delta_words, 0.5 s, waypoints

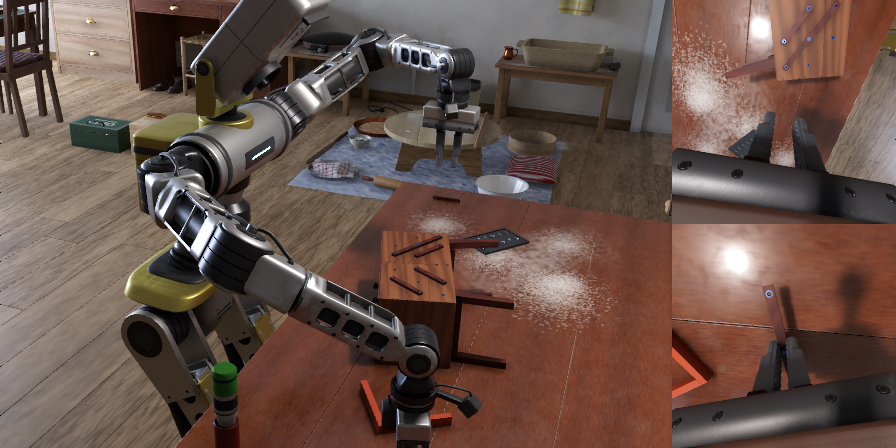R 130 837 950, 0 100 0, -5 0 -100, 9. L 252 570 1597, 0 100 0, -93 0 38, 22. Base. Camera 885, 1 41 91, 100 -2 0

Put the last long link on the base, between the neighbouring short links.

R right 20 up 91 away 163 cw 20 tipleft 1 close 9 L right 0 B500500500
